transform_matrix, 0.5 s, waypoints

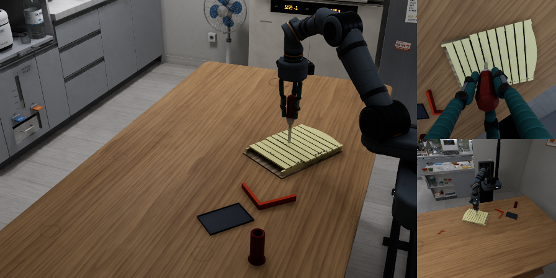R 537 -298 168, -2 -1 -100, -5 -100 1, 32. Base. Camera 192 1249 945, 34 -80 -49, -92 -39 -2
matrix: 0.998 -0.055 -0.022 0.537 -0.055 -0.998 -0.008 -0.298 -0.021 0.009 -1.000 0.168; gripper: 0.032
base: 0.000 0.000 0.000

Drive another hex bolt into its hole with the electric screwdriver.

matrix: 0.998 -0.055 -0.009 0.540 -0.055 -0.998 -0.019 -0.296 -0.008 0.019 -1.000 0.166; gripper: 0.020
